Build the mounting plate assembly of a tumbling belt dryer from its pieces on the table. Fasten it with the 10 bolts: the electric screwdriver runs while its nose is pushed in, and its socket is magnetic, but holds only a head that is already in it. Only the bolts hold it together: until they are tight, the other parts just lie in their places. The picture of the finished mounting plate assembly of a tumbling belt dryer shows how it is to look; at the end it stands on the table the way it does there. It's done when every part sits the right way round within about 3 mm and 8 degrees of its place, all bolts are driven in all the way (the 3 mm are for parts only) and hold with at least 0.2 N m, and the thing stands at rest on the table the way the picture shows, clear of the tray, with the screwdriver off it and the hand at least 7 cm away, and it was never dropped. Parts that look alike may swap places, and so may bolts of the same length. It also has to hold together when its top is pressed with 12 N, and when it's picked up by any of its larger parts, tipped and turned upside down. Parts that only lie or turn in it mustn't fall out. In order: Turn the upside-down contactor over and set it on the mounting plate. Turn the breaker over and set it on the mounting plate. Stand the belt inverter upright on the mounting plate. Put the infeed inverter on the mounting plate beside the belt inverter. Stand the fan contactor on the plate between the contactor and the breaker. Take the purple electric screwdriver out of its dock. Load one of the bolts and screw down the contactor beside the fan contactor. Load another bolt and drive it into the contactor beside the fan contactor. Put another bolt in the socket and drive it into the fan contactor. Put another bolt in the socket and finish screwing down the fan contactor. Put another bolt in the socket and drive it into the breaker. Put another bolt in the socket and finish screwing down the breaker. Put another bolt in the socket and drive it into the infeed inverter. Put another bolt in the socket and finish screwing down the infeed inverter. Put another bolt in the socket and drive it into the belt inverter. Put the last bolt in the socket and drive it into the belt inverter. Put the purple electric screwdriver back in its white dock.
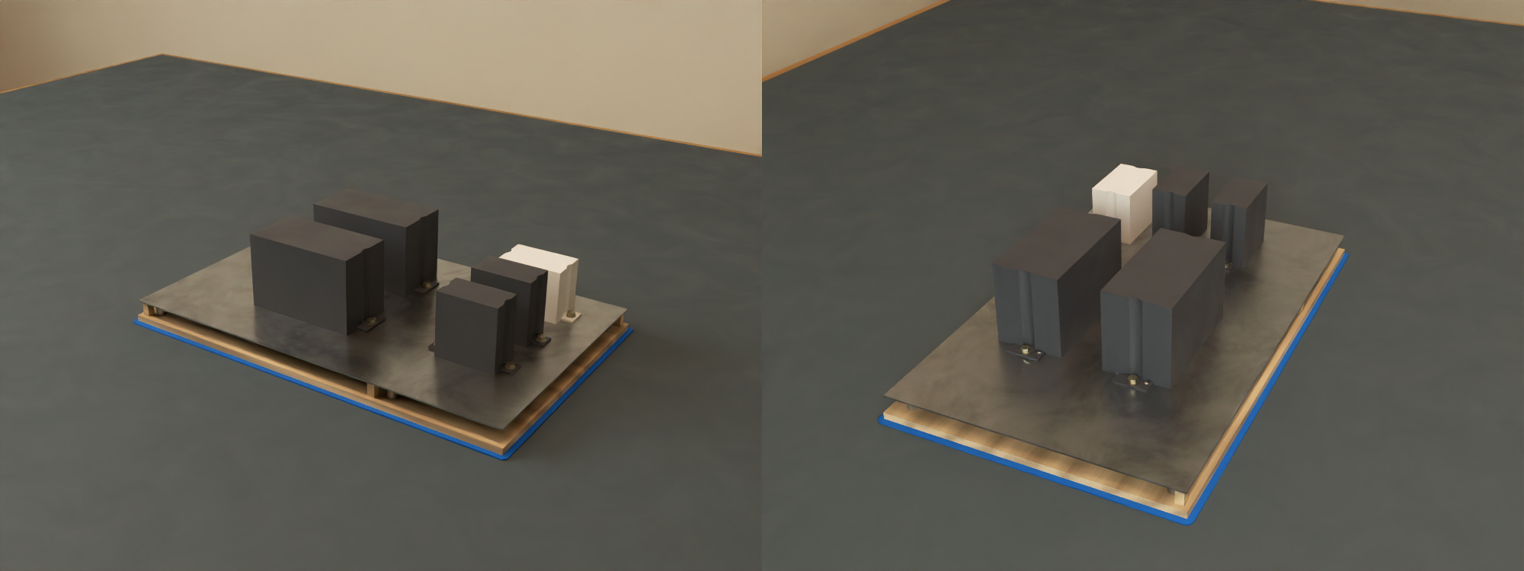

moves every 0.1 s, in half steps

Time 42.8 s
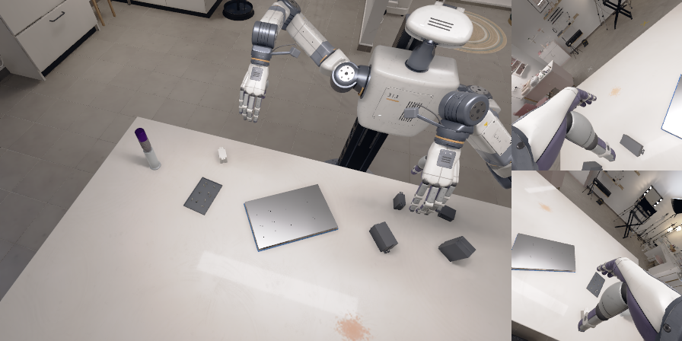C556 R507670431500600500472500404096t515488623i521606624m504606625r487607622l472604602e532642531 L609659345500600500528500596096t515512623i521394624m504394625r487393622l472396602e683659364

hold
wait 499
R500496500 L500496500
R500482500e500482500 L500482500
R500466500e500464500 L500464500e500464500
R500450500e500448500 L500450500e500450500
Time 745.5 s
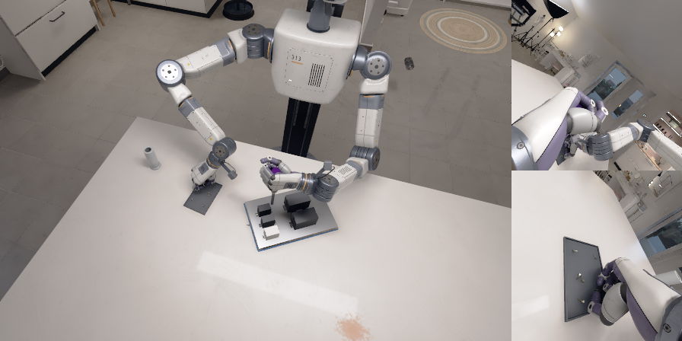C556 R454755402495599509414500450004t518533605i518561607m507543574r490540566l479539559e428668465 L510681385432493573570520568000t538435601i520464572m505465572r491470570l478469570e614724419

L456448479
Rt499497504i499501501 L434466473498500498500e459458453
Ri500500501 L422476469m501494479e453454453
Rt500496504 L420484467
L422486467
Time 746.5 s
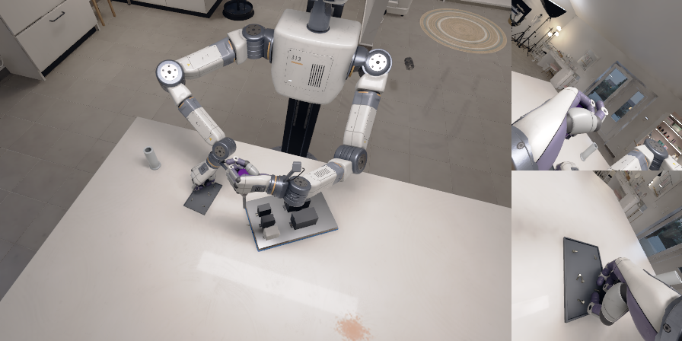C556 R454755402495599509414500450006t518531607i518562608m507543574r490540566l479539559e428668465 L485671375432494573571520568000t538435601i520464572m506465572r491470570l478469570e593709407

hold
Ri499501500
hold
Rt500500501 Li501493482
Rt500503499i500498500m500500499r500500499
Rt501505498i501495499m500500497r500500497l500500498
Rt500506497i501494498
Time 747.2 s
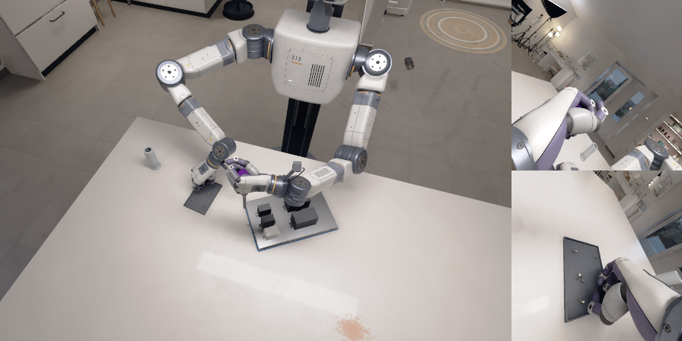C556 R453755402495599508414500450003t518534606i518560606m507543573r490540565l479539559e428668465 L485671375432494573571520568000t538435601i520464572m506465572r491470570l478469570e593710407

Rm500500497r500500497l501500497
Rt500503499i500497500m500500497r500500497
Rm500500497r500500497l501501498 L500498500
R500500500500500500500t500502500i500498501m500500497r500500497l500500498 Lr498489476
Rt500502500i500498501m500500497r500500497l500500498
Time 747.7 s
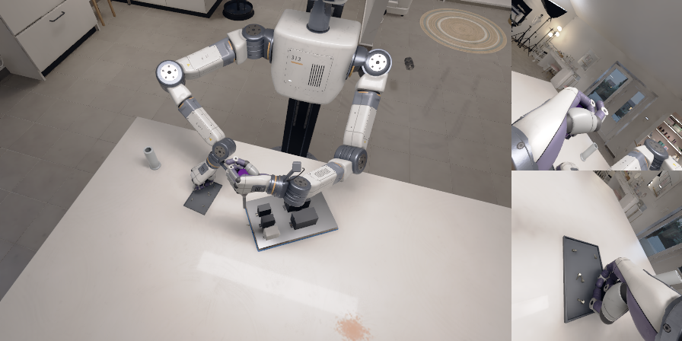C556 R453755402494599509413499450000t518539604i519555605m507543568r491540560l479540555e428668465 L485671375432494573571520568000t538435601i520464572m506465572r491470570l478469570e593709407

Rt500503500i500497500m500500497l500500498
Rm500500497r500501498l500501498
Rt500503499i500497499m500500497l500501498
Rt500502500i500498500r499501498l500501498
Rt500497502i500502502m500501499r499501499l500501499 Lr499489476
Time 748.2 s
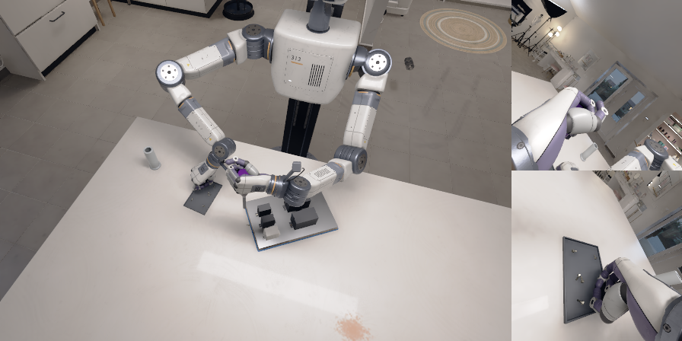C556 R453755402494599508413499450000t518540605i519554606m507543563r490541557l479541552e428668465 L485671375432494573571520568000t538435601i520464572m506465572r491470570l478469570e593709407

Rt500500501i500500501m500501503r499501502l500500502
Rt500503499i500497500
Rt500505498i500496499m500500501r500501501l500500501 L500500500
Rm500500498r500501498l500501499
Ri501496498l500501498
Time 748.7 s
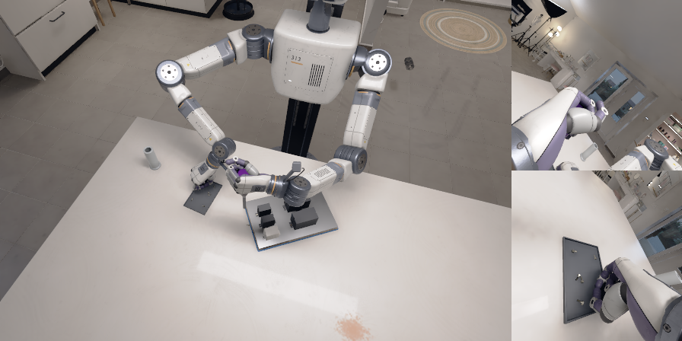C556 R453755402494599508413499450000t518540605i519554606m507544565r490542558l478541553e428668465 L485671375432494573571520568000t538435601i520464572m506465572r491470570l478469570e593709407

Rt501505497m500501498r500501498
R502502502
R504500504502500498500t500505498 Lm499494479
R504498504
R502494502l500500499
